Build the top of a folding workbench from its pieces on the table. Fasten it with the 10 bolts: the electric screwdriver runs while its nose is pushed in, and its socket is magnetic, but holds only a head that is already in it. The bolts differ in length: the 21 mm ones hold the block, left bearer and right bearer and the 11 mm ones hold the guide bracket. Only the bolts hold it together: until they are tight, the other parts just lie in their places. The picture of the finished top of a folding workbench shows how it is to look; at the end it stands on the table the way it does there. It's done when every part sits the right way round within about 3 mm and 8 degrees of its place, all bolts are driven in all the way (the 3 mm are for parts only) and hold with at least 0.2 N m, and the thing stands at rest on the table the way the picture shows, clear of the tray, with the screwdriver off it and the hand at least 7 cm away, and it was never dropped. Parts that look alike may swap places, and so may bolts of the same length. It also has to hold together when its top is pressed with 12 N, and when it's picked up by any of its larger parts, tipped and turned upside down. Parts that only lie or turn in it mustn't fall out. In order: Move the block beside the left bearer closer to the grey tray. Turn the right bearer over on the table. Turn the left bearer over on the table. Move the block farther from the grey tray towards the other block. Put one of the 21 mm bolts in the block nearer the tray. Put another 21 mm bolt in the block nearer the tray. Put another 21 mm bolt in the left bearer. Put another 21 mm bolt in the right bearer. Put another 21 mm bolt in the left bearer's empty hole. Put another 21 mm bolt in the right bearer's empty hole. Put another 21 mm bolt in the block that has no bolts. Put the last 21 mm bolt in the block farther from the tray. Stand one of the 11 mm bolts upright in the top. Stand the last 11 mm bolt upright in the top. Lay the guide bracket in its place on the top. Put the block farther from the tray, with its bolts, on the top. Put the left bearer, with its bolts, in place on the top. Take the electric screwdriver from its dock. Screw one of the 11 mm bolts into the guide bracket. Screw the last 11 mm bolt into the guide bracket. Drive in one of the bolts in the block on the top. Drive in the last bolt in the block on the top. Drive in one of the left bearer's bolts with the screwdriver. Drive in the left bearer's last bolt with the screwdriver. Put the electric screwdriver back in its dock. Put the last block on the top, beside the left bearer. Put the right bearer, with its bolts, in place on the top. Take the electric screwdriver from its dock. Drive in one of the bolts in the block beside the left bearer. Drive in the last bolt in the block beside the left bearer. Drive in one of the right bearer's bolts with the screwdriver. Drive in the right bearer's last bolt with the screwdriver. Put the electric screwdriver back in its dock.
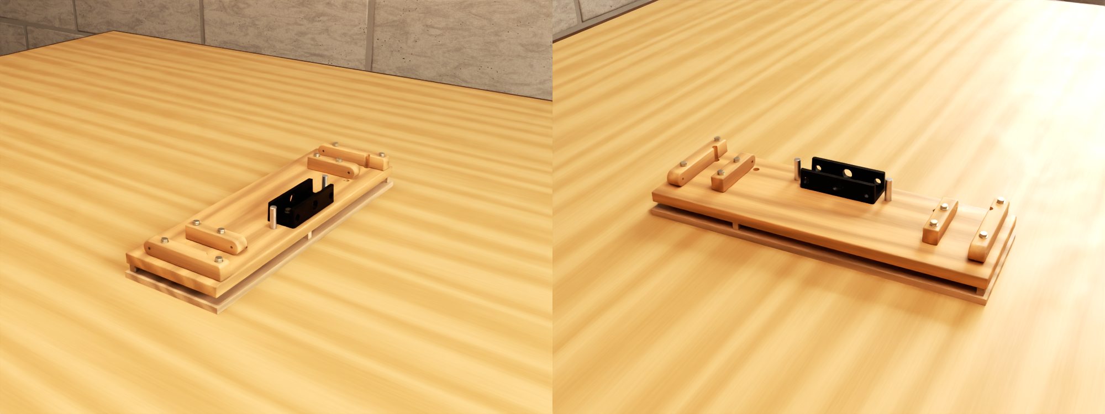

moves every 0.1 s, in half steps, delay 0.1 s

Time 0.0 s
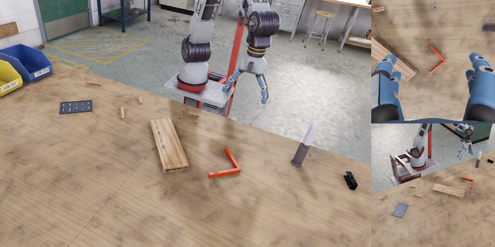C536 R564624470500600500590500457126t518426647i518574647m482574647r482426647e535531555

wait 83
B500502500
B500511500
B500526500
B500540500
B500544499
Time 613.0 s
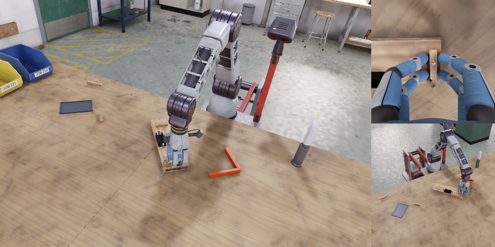C536 R504684438500600501527500404017t518484646i518517646m482517646r482483646e542576512

R500460500e500458500
R500468500i500501500e500466500
R500484500m500501500
R500496500
hold
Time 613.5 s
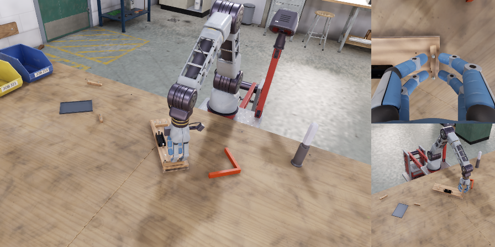C536 R504677438500600500527500404019t518483646i518517646m482517646r482483646e542569512

hold
hold
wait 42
R500496500
R500486500e500484500
R500470500e499466498
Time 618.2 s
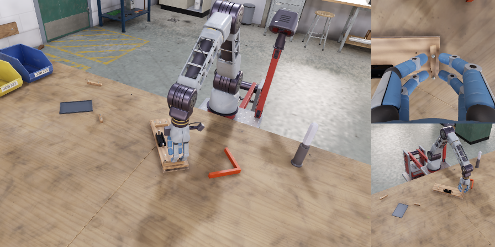C536 R504676438500600500527500404019t518483646i518518646m482518646r482483646e542568512

R498456501e500454500
R498448501e500448500
R501440502e501440502
R501434502e501432502
R500432500e499428498
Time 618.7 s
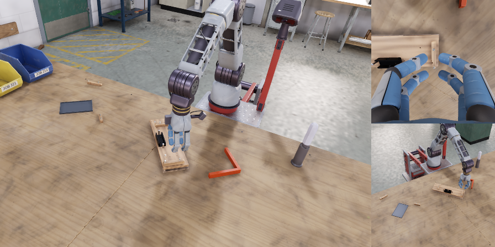C536 R505663438500600500527500404019t518483646i518518646m482518646r482483646e542558513

R500434500e499426496
R500440500e497426492
R500450500e495430491
R499462498e496438488
R499474498e494450487
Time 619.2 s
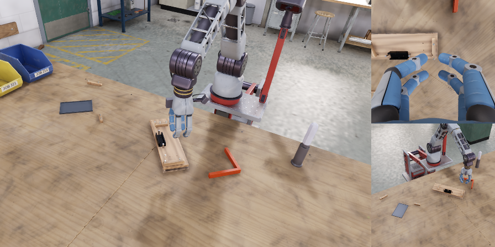C536 R505647438500600500527500404019t518483646i518518646m482518646r482483646e543546515

Re496466488
hold
hold
hold
hold
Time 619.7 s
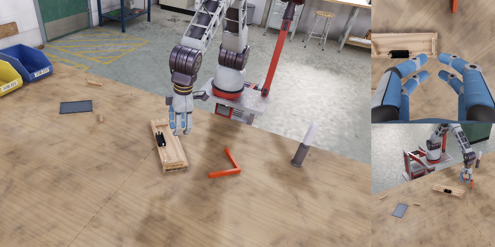C536 R504645438500600500527500404019t518483646i518518646m482518646r482483646e542540513

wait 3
R502498499t500498500i500501500m500501500r500498500
R511498501500498500500t500494500i500505500m500505500r500495500
R524496504500494500500t500491500i500508500m500508500r500492500
R545492508500488500500t500490500i500511500m500511500r500489500
R564486510500484500500t500489500i500512500m500512500r500488500
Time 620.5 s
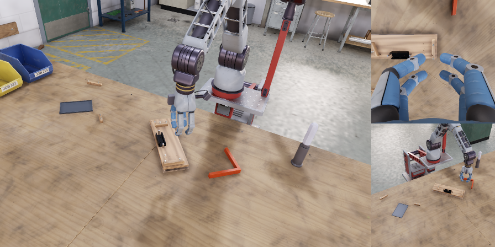C536 R507645438500600500529500404028t518478646i518521646m482521646r482479646e543539514

R586480511500480500500t500489500i500512500m500512500r500488500
R596476511500476500500t500492500m500509500r500491500
R601478512500474500500i500505500
R601480515500474500500
R598480514502474499500
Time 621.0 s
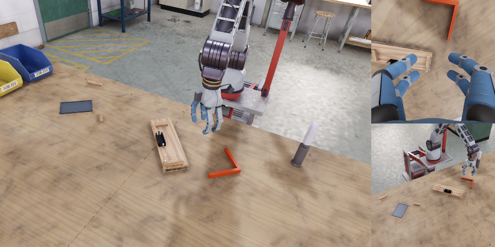C536 R529640441499600500547500412056t518464646i518536646m482536646r482464646e554533520

R597478513502474499500
R598478514500476497500
R600480517499476498500
R603482518500474500500
R608482517502474499500
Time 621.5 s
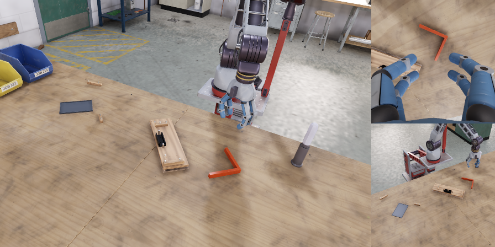C536 R555635444499600500566500425057t518463646i518536646m482537646r482463646e565528528

R609484516502474499500
R609492516502474499500
R606498515499474498500
R602502513499474498500
R600502513502474499500
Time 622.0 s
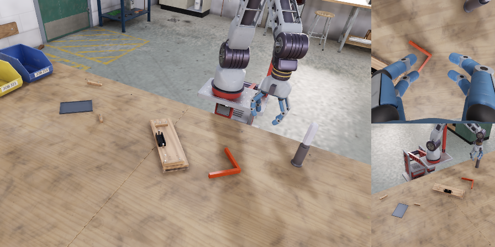C536 R583632448499600500582501443057t518463646i518536646m482537646r482463646e573527532

R600502513502474499500
R601498515500474497500
R601498515499474498500
R600500513500474500500
R598502514502474499500
